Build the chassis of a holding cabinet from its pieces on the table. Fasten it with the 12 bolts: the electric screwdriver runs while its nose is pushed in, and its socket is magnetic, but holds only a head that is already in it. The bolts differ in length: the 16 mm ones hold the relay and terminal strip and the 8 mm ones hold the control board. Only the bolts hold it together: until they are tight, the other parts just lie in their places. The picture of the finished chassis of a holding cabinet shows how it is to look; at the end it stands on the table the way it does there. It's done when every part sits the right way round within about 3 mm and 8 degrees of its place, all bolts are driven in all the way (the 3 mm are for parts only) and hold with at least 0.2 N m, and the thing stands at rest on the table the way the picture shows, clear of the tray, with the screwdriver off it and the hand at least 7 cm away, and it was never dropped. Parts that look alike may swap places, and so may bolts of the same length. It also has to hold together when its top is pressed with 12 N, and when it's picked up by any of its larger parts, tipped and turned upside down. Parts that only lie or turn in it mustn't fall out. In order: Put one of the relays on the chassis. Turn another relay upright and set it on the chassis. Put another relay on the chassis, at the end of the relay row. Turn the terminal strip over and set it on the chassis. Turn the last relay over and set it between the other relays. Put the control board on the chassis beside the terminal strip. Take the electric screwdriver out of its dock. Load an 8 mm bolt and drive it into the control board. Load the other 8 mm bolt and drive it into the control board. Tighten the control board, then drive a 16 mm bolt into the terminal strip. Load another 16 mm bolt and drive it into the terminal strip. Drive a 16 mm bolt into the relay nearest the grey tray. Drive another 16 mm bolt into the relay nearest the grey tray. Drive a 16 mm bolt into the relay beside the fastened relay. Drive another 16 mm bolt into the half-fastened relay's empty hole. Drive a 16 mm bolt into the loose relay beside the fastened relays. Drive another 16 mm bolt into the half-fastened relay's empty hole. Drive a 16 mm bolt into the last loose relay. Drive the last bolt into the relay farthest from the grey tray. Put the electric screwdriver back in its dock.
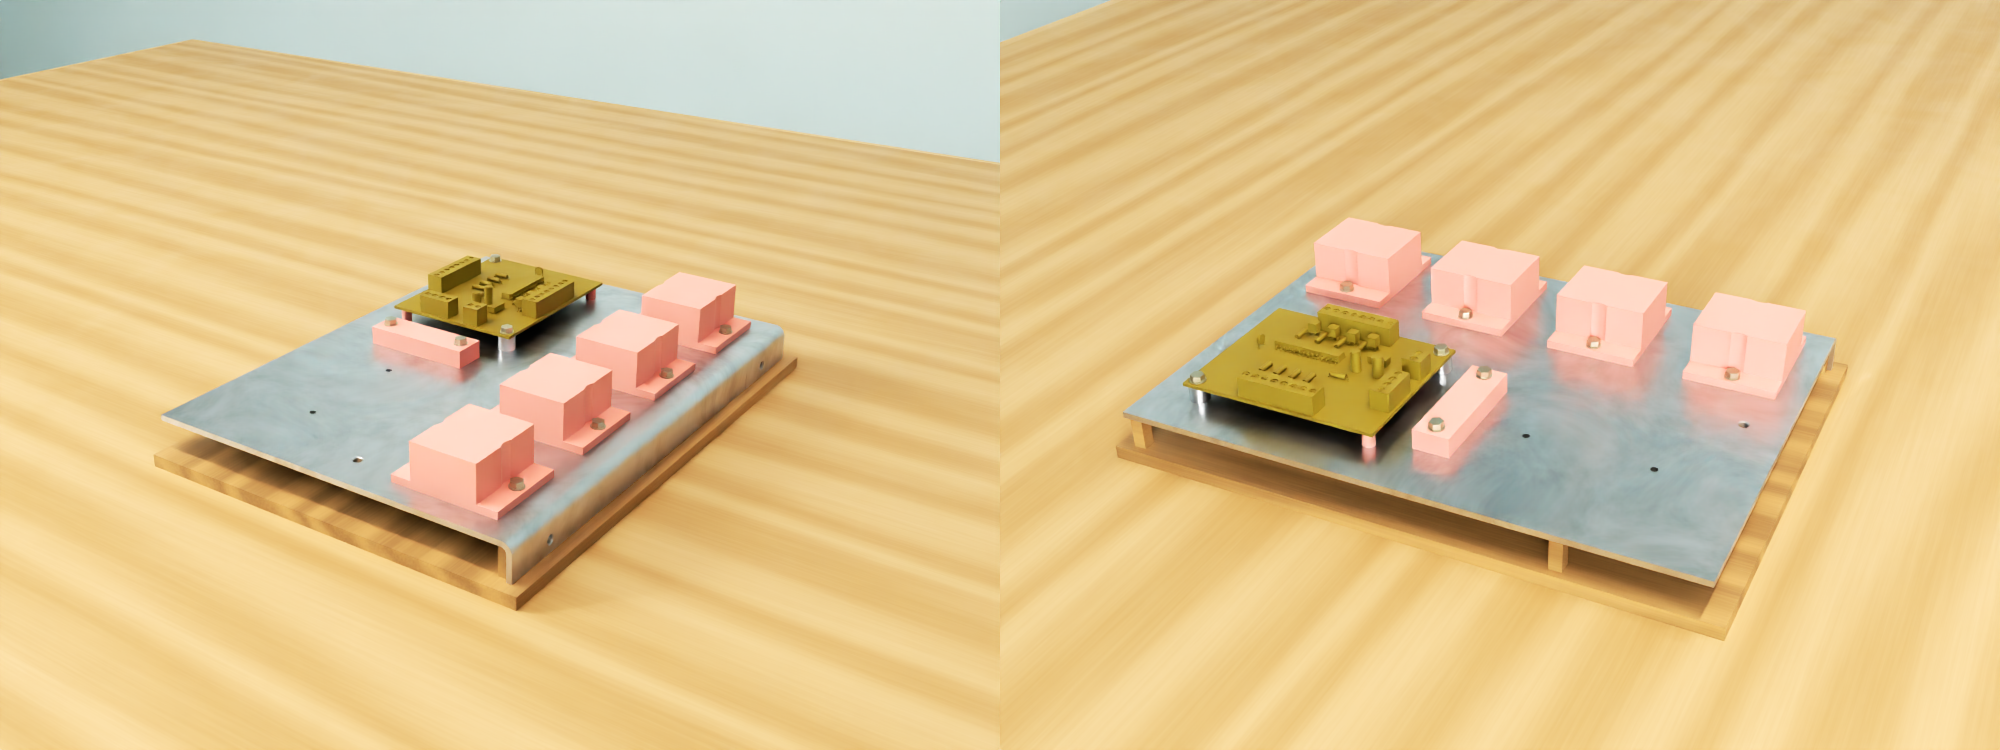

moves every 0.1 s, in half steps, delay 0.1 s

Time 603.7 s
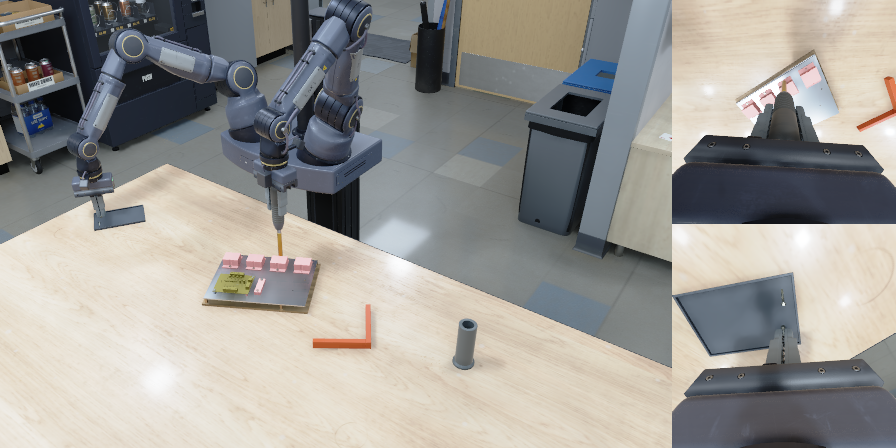C533 R318749654500600500403501476002e351631693 L458704583497600498571501430031e506596624

R502484500e498494510 L501488502
R511476498499496496500 L500486502
R524470493496490489500 L499482504
R546466480494482480500 L497474505
R564464472494474472500 L490470508
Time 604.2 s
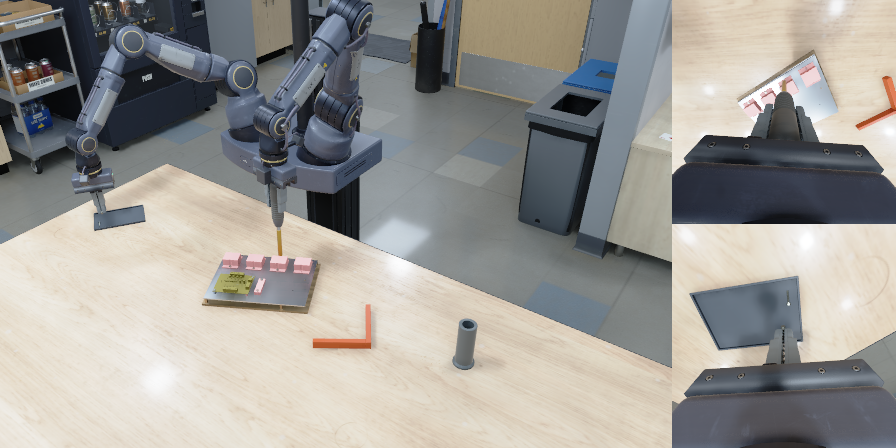C533 R320744653504600499404504472002e351629696 L458702583497600498571501430031e507595625

R581472461491466461500 L474466516
R590482455486462456500 L460466523
R601488456482460453500 L445470532500502500500
R607486455478460452500 L434472538
R607484457476462451500e477560495 L426470544500502500500
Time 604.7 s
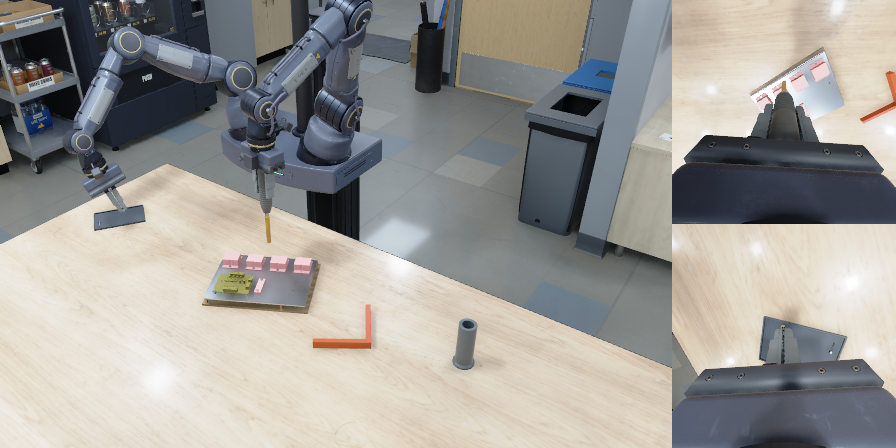C533 R342738643540592496424531442002e347634698 L449693588497600498571501429031e505593628

R607482457473464450500 L419466549
R600482460468468453500 L421468549500502500500
R603480456466470453500 L421468549500504502500
R603476456464472453500 L419468547
R603474456460476452500e494584482 L420470545500502500500
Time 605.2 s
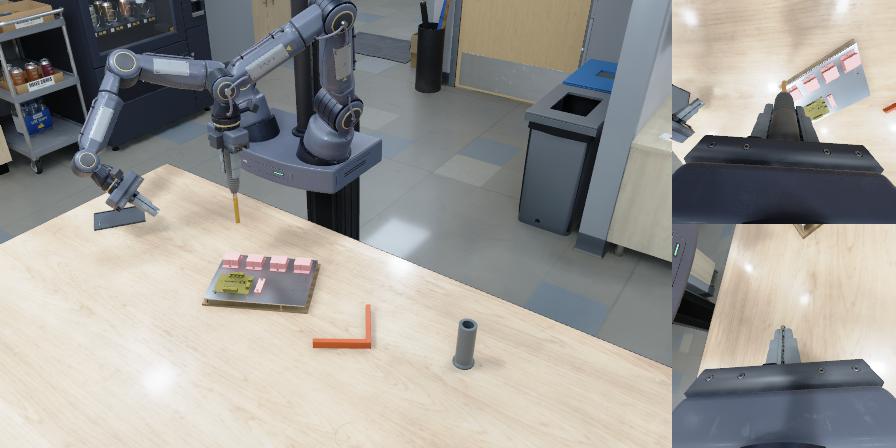C533 R370733631577563495465536413002e343650695 L427685601497600498569501428031e495593627

R601474454458480451500 L419474547500502500500
R597474455458484453500 L424478546
R580478463463488463500 L436478538500502502500
R559486475474492471500 L450480529
R543490483482496481500 L464484520
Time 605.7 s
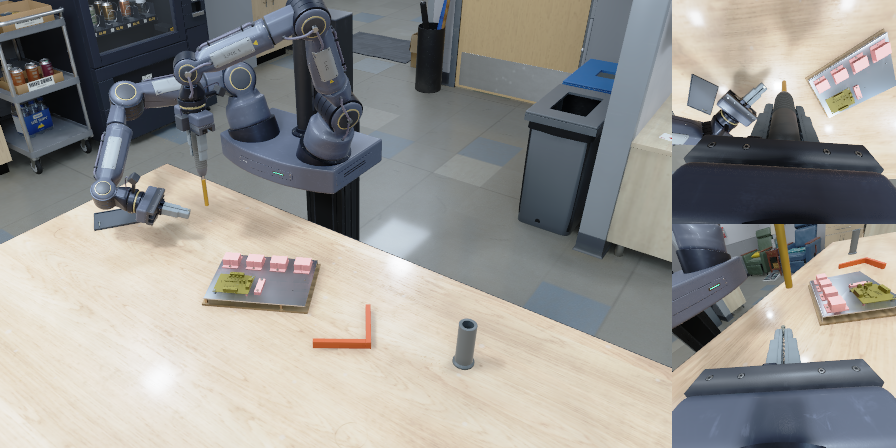C533 R395727619597523495493509401002e343672688 L406679613497600498568500427031e481595628

R525494491490498489500 L479490512
hold
R504498501
hold
L502496500
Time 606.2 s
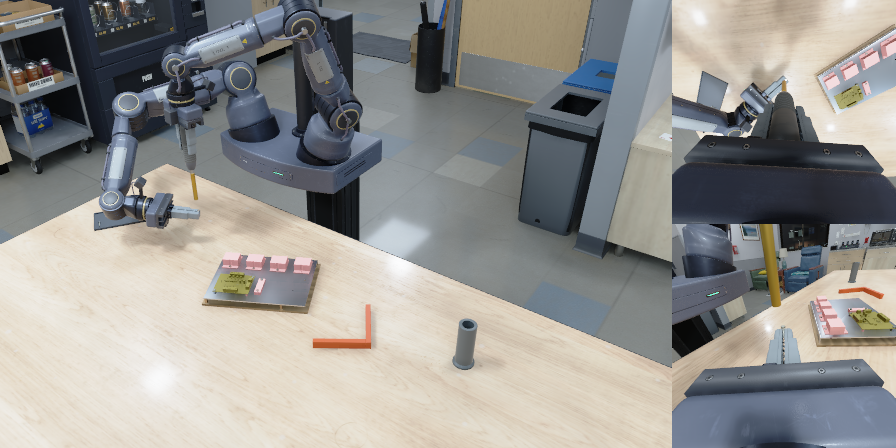C533 R401726616599513496496500400002e345678686 L400677616497600498568501426031e477596628

R502500500498500500500
hold
R501498502500500500500
R501498502
hold
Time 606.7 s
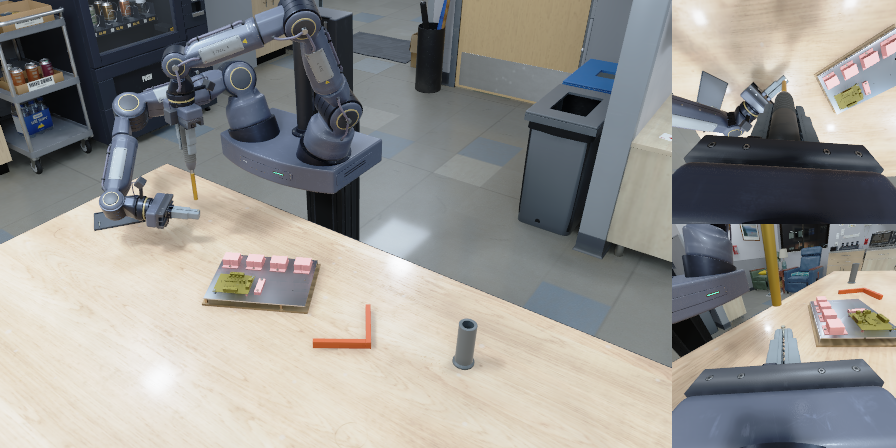C533 R401726616599512496496500400002e345678686 L400677615497600498568501426031e477596628

L502502500
L503510497e496510489
L503518495
L503522497
L502522499
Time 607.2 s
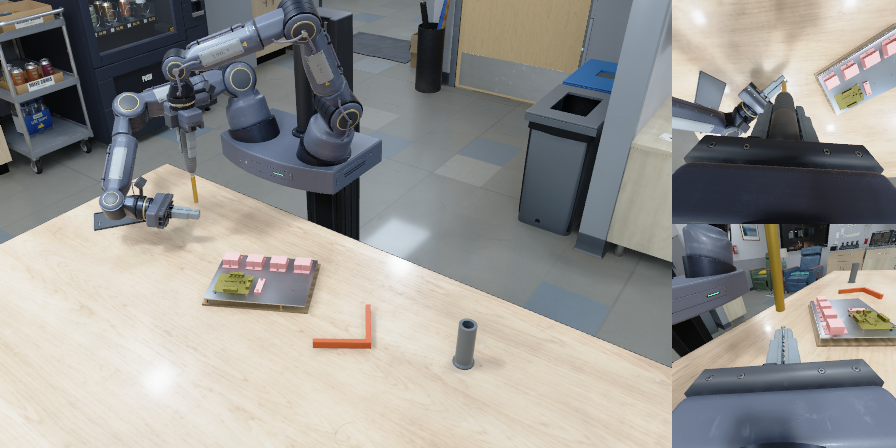C533 R401726616599513496496500400002e345678686 L400680615497600498568501427031e477598627

L504518501
R502498500 L502510500
L502506499
L502506499
L502506500
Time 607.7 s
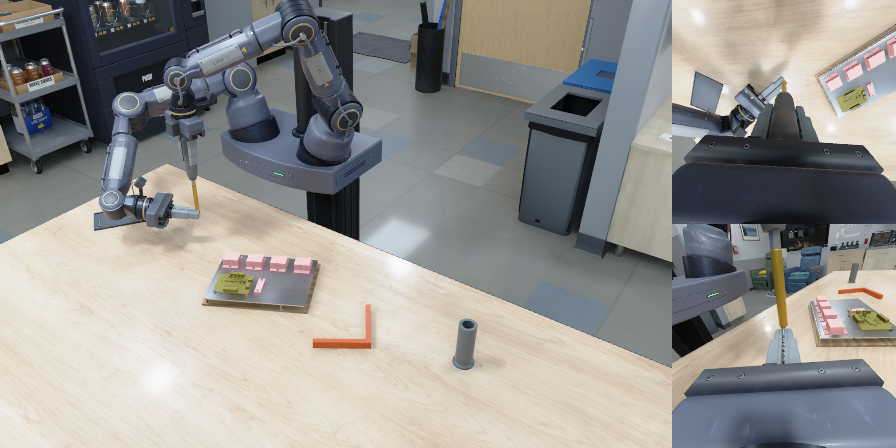C533 R401726616599512496496500400002e345678686 L400684614497600498568501427031e475598626

L501508502
L503510503
L503510503
hold
R502494500499500496500 L502506500
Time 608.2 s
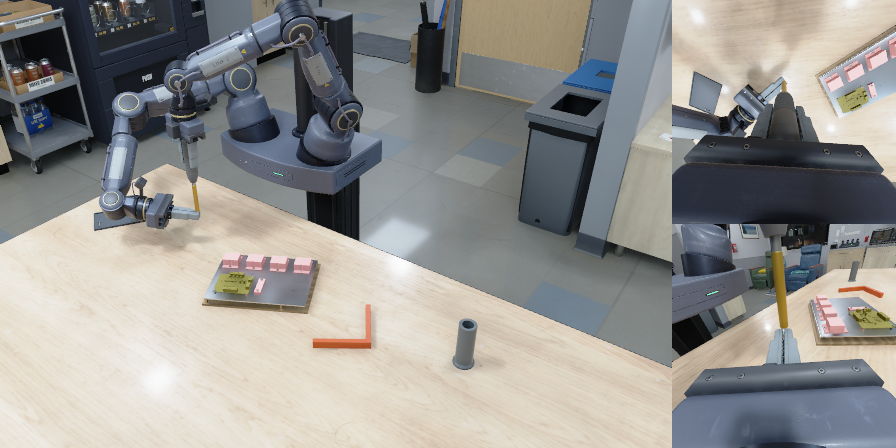C533 R401726616599514496496500400001e345678686 L400686614497600498568501427031e475599626

R502494500500500492500
R502494500499500487500
R502494500499500487500
R503494503499500485500
R504496501499500487500
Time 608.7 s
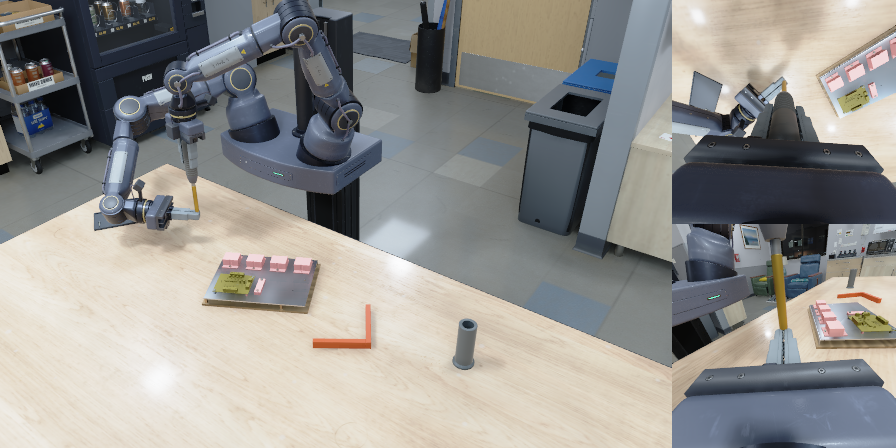C533 R401726616600507496496500400001e346681686 L400686614497600498568501427031e475599625

R502496500500500490500
hold
L504502501
L503496503
L503494503
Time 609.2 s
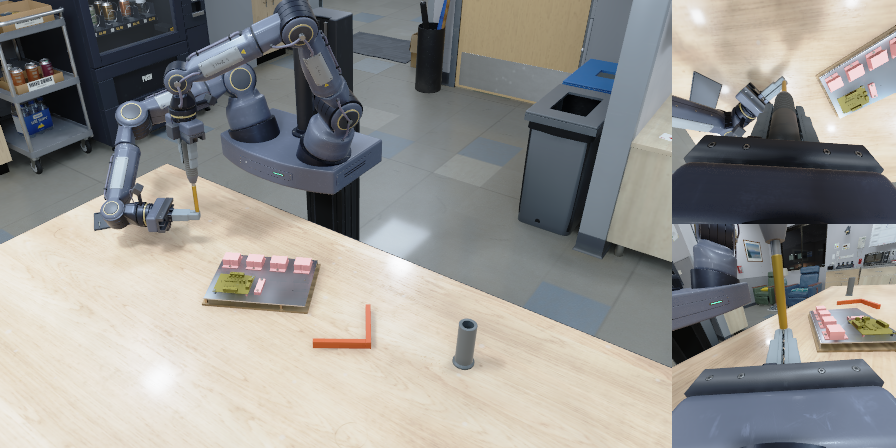C533 R402726616600500495495500400002e347685685 L400686614497600498568501427031e475599625

R501496502
hold
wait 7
L502498500
L502494500
L501486502
